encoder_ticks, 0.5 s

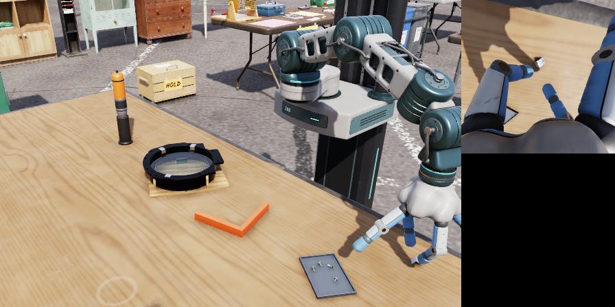R joints -21 -49 65 53 0 63 13, 395 550 811, 0 -1 -100, 55 84 0, 30, tips 0 -24 158, 124 0 138, 0 25 158, -124 0 138. Torso joints 580. Base. Camera 1106 818 1354, -57 -69 -45, -77 64 0
1810,1489,2784,2646,2053,2763,2196,30,0,-24,158,124,0,138,0,25,158,-124,0,138,580,0,0,2048

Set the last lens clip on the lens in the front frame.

1836,1456,2762,2717,2044,2713,2453,30,0,-24,157,123,0,138,0,25,157,-124,0,138,579,0,0,2048
